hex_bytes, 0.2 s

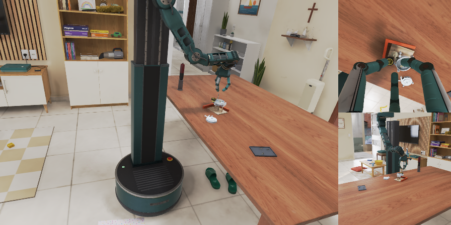R 391 476 1409, 0 100 0, 35 0 -94, 34, tips 0 -26 152, 22 13 153, -22 13 152. Base. Camera 627, 3 44 90, 100 -8 0

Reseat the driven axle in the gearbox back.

7F67FD875800800800D2680083D7EB7B27C77E58497DE7DF800800800
